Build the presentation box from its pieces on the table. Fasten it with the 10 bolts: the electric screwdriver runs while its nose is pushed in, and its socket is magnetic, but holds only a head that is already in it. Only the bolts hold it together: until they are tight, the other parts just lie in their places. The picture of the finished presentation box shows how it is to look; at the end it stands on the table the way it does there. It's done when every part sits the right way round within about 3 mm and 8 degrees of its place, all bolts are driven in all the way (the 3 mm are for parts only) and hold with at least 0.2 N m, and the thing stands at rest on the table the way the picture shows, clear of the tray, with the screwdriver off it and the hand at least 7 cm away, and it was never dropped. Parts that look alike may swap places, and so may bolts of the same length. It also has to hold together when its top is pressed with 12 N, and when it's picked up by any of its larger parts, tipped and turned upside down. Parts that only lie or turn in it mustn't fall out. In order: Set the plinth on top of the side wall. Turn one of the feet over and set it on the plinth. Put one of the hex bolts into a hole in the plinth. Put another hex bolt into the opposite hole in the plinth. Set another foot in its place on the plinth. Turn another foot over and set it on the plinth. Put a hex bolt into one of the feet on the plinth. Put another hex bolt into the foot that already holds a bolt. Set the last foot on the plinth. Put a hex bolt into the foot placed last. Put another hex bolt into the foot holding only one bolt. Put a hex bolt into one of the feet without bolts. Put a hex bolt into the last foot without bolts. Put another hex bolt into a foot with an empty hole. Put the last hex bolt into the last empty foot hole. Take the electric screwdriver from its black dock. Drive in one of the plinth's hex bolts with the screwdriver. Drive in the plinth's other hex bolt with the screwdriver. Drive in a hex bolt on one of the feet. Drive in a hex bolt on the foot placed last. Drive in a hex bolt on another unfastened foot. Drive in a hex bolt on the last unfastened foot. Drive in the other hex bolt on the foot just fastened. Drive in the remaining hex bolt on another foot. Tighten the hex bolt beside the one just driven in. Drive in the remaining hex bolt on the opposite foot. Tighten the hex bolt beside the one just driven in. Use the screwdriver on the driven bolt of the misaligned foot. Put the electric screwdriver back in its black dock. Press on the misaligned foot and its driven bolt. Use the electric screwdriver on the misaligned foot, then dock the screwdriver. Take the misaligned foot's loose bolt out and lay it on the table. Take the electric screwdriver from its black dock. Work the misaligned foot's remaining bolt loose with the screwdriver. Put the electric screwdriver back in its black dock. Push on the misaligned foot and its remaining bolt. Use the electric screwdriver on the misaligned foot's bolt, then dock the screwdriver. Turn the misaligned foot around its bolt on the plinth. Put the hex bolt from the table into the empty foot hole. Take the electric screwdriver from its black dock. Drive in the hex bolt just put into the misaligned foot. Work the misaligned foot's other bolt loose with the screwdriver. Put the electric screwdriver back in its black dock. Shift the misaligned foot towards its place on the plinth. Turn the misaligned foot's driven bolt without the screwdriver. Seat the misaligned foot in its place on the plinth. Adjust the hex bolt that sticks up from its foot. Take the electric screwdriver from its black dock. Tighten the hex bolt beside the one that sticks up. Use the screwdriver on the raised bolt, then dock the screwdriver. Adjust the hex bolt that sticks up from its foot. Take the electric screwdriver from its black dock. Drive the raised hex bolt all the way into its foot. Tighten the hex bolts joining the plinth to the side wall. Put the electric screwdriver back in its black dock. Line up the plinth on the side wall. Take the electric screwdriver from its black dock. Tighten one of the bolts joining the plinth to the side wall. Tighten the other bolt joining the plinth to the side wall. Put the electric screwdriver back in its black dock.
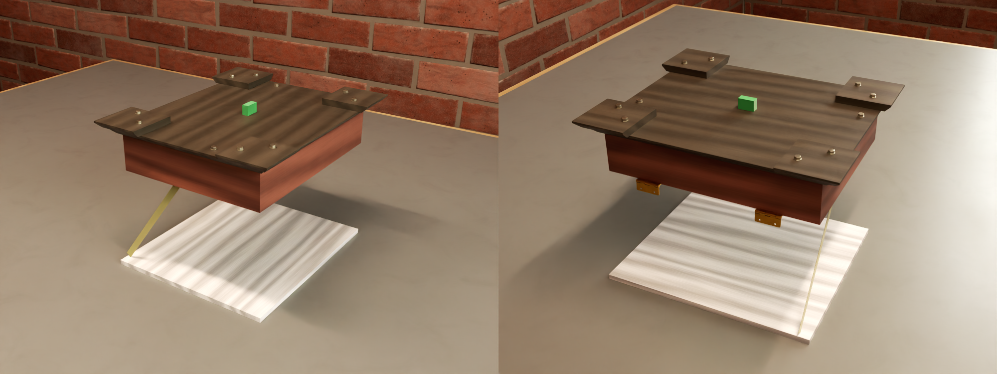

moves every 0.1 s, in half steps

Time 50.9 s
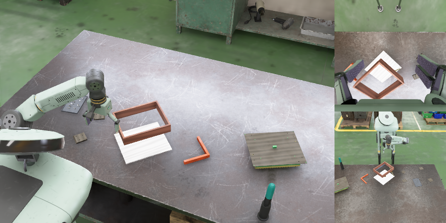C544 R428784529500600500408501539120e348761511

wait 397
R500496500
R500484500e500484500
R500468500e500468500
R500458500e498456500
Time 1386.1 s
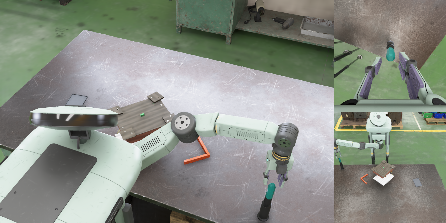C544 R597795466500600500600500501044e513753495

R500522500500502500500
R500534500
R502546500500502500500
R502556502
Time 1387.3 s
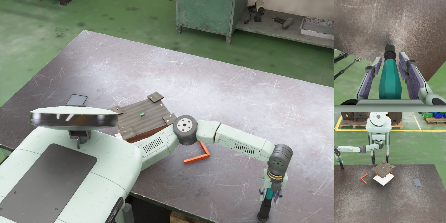C544 R597822466499600500600501499044e514764502

R500504500
hold
hold
R500500500500500500460
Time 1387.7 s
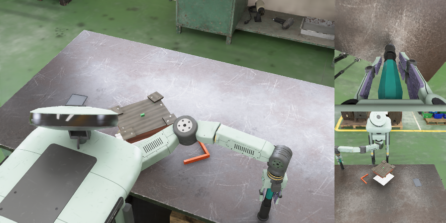C544 R597823466500600500600500499044e514764502

R500500500500500500460
R500500500500500500460
R500498500500500500465
hold
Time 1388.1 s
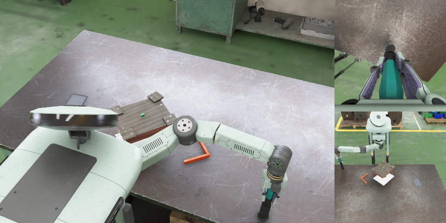C544 R597823466499600500600501499027e514764502

hold
hold
hold
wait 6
R500494500
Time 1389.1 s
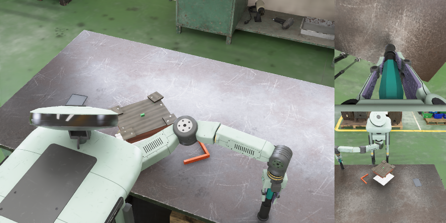C544 R597823466499600500600501499027e514764502

R500484500
R500466498
R500450498
R500438498
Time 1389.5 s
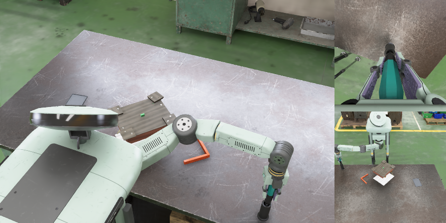C544 R597817466500600500600500499027e514762501

R500434500
R500434500
R500432500
R493440507500494500500
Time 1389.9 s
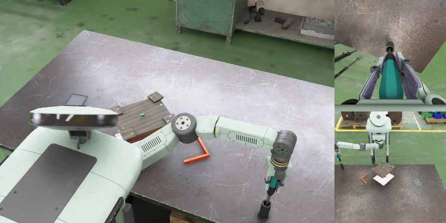C544 R597802466500600500600500500027e513756498

R483446517500482500500
R468456538500468500500
R449468557500456500500
R437480572500454500500
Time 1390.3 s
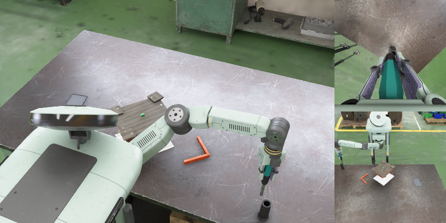C544 R589794475500600500597500524027e507750504

R430484577500458502500e437494580
R430484575498464502500
R427484582498466502500e429498571
R425482584500470502500
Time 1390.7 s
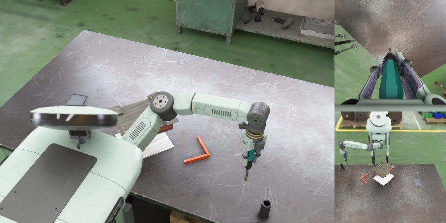C544 R577791489500600500589500545027e493748519

R427484582500474502500
R430484579500476502500
R430484579500476502500
R428484579500478500500
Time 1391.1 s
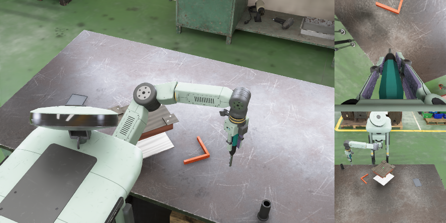C544 R560788508500600500578500562027e476745529

R428486579498478500500
R429484581498478502500
R428484579500478502500e425498523
R428484577500480500500
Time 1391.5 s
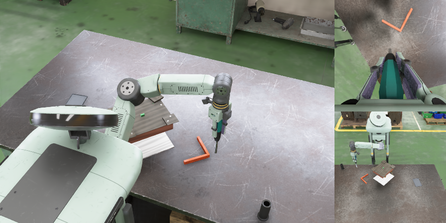C544 R546785524500600499568500574027e460743535

R426484580500480500500
R428482579500480502500
R432480579500480502500
R432476579500478502500
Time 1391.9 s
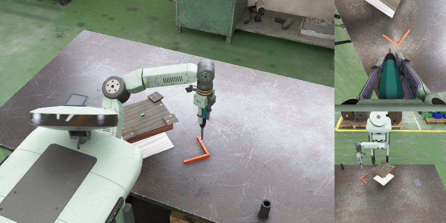C544 R533782539500600499558501582027e445743538

R432474577500478500500
R430470577502480500500
R432470575500480500500e455500498
R432470577500478502500
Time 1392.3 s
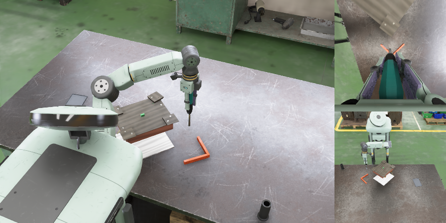C544 R517776557501600499543501590027e434742538

R432472577500478502500
R432476579502478502500
R430484579500474500500
R428492579500472500500
